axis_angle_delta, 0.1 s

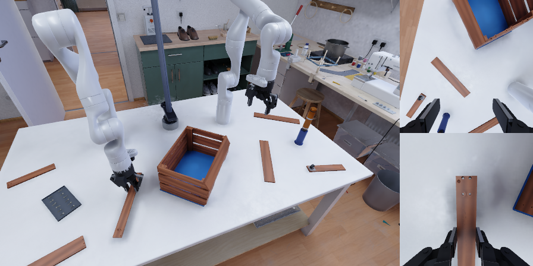R 426 -280 53, 4 7 -100, 39 92 8, 31. L 379 320 300, 0 0 -100, -94 -34 0, 85. Camera 1016 -216 807, -71 29 -64, 36 93 3

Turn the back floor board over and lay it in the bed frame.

right position: 0.1 0.3 4.5; rotation: 0.32 0.10 -0.94 5.5; gripper: 2.2
left position: 0.0 0.0 0.0
